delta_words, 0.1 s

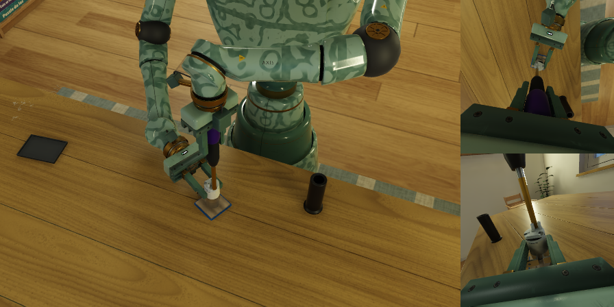R -60 925 673, 62 14 -77, -78 0 -63, 35. L -50 745 658, -1 100 -1, 74 1 68, 35. Base. Camera 989, -1 76 65, 100 1 0

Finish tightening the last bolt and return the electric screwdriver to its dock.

R left 2 near 1 tipaway 0 close 2 L up 2 tipaway 1 close 10
